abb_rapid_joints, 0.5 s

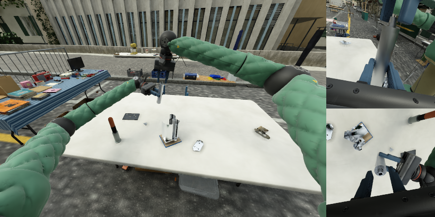R joints 99 19 -79 91 -84 93 -115, 789 112 443, 8 16 -98, -15 98 15, 36. L joints 65 42 -57 87 -33 80 -74, 798 128 346, -41 -90 -18, -91 41 -1, 29. Torso joints 659. Base. Camera 154 16 677, 82 12 -56, 14 -99 0
T_ROB_R: MoveAbsJ [98.7,18.5,-79.0,90.7,-83.7,92.9,-114.9], vmax, fine, tool0;
T_ROB_R: g_MoveTo 35.8;
T_ROB_L: MoveAbsJ [64.9,41.9,-57.0,87.2,-33.2,80.1,-74.5], vmax, fine, tool0;
T_ROB_L: g_MoveTo 28.9;
Set_torso [659.4];
Set_base [0.0,0.0,0.0];

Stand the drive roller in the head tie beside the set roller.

T_ROB_R: MoveAbsJ [98.7,18.5,-79.1,90.6,-83.8,92.9,-114.4], vmax, fine, tool0;
T_ROB_R: g_MoveTo 0.0;
T_ROB_L: g_MoveTo 0.0;
